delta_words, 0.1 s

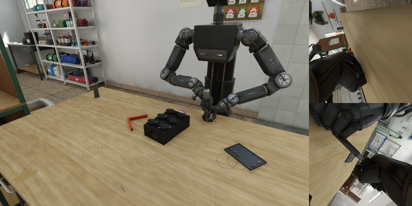R 249 458 879, -42 33 -85, 91 12 -40, 0, tips 30 53 86, 16 30 60, 5 26 63, -7 23 60, -18 23 58. L 285 572 943, -48 53 -70, 82 0 -57, 0, tips 16 -34 90, 17 -45 91, 5 -38 53, -9 -36 47, -18 -35 43. Base. Camera 577, -2 42 91, 100 5 0

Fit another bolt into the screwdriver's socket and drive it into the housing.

R right 7 up 6 away 7 tipnear 3 tipleft 4t499502499i500507485m499512484r498515485l499511479 L down 1 tipaway 0 open 1t502493496i500505497m500500500r500500500l500500500 B500500500
